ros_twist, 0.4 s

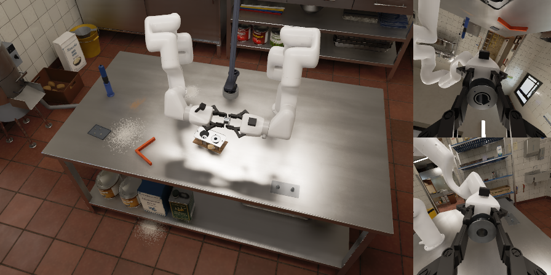R 449 58 999, 0 100 -1, 97 0 -24, 48. L 449 113 999, 0 -100 0, 93 0 -36, 48. Camera 1519 353 2156, -62 -22 -76, -28 96 -4

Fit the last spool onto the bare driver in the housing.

right_twist: {linear: {x: 0.000, y: 0.000, z: 0.000}, angular: {x: 0.00, y: 0.00, z: 0.00}}
right_gripper: {position: 0.030}
left_twist: {linear: {x: 0.000, y: 0.000, z: 0.000}, angular: {x: 0.00, y: 0.00, z: 0.00}}
left_gripper: {position: 0.062}
